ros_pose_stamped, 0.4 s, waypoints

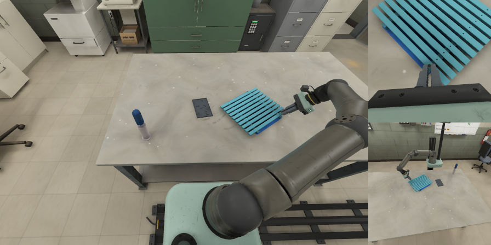R 508 -426 46, 8 52 -85, 99 -15 0, 6. Base. Camera 5 149 674, 57 -1 -82, -2 -100 0
pose: {position: {x: 0.5078, y: -0.4261, z: 0.0458}, orientation: {x: -0.729, y: -0.627, z: -0.207, w: 0.178}}
gripper: {position: 0.0060}
base: {forward: 0.0000, left: 0.0000, turn_left: 0.000}

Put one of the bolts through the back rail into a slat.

pose: {position: {x: 0.5097, y: -0.4261, z: 0.0423}, orientation: {x: -0.729, y: -0.627, z: -0.207, w: 0.178}}
gripper: {position: 0.0001}
